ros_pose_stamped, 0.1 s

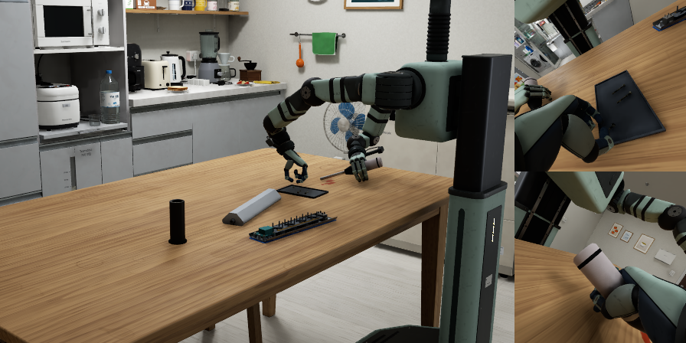R 335 -83 783, -52 30 -80, -26 84 48, 0, tips 12 42 99, 18 42 102, 4 30 97, -10 37 99. L 486 127 777, -5 29 -96, 89 44 8, 2, tips 14 -29 91, 15 -50 92, 5 -37 62, -9 -34 56. Base. Camera -871 1855 1326, 65 -73 -23, -75 -66 1
right_pose: {position: {x: 0.3351, y: -0.0831, z: 0.7833}, orientation: {x: 0.193, y: -0.928, z: -0.211, w: 0.239}}
right_gripper: {position: 0.0000}
right_thumb: {thumb_x: 0.0122, thumb_y: 0.0417, thumb_z: 0.0994}
right_index: {index_x: 0.0178, index_y: 0.0420, index_z: 0.1024}
right_middle: {middle_x: 0.0043, middle_y: 0.0299, middle_z: 0.0971}
right_ring: {ring_x: -0.0098, ring_y: 0.0366, ring_z: 0.0989}
left_pose: {position: {x: 0.4860, y: 0.1270, z: 0.7773}, orientation: {x: -0.518, y: -0.843, z: -0.109, w: 0.097}}
left_gripper: {position: 0.0022}
left_thumb: {thumb_x: 0.0142, thumb_y: -0.0287, thumb_z: 0.0907}
left_index: {index_x: 0.0152, index_y: -0.0502, index_z: 0.0916}
left_middle: {middle_x: 0.0054, middle_y: -0.0368, middle_z: 0.0622}
left_ring: {ring_x: -0.0086, ring_y: -0.0339, ring_z: 0.0556}
base: {forward: 0.0000, left: 0.0000, turn_left: 0.000}

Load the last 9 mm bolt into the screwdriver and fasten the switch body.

right_pose: {position: {x: 0.3354, y: -0.0832, z: 0.7841}, orientation: {x: 0.193, y: -0.928, z: -0.210, w: 0.239}}
right_thumb: {thumb_x: 0.0220, thumb_y: 0.0638, thumb_z: 0.0865}
right_index: {index_x: 0.0159, index_y: 0.0201, index_z: 0.0870}
right_middle: {middle_x: 0.0042, middle_y: 0.0285, middle_z: 0.0965}
right_ring: {ring_x: -0.0094, ring_y: 0.0352, ring_z: 0.0981}
left_pose: {position: {x: 0.4842, y: 0.1321, z: 0.7681}, orientation: {x: -0.518, y: -0.843, z: -0.110, w: 0.098}}
left_gripper: {position: 0.0026}
left_thumb: {thumb_x: 0.0143, thumb_y: -0.0285, thumb_z: 0.0907}
left_index: {index_x: 0.0143, index_y: -0.0508, index_z: 0.0916}
left_middle: {middle_x: 0.0054, middle_y: -0.0368, middle_z: 0.0623}
left_ring: {ring_x: -0.0086, ring_y: -0.0339, ring_z: 0.0550}
base: {forward: -0.0002, left: 0.0002, turn_left: 0.000}
